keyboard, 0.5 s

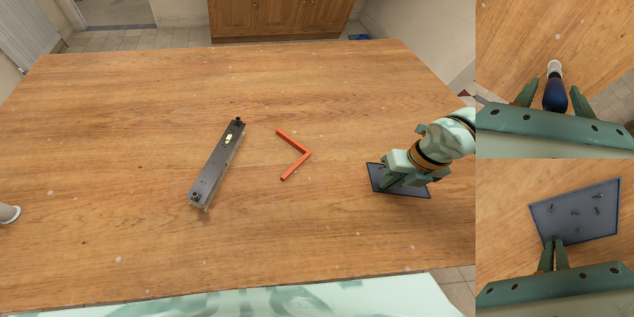R 401 486 232, 0 100 0, 99 0 -17, 6. L -587 362 155, 0 100 0, 57 -1 -82, 62. Base. Camera 513, 0 84 54, 100 0 0

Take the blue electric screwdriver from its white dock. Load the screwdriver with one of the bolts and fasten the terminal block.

R> f7 z2 L> d1 f5 x40
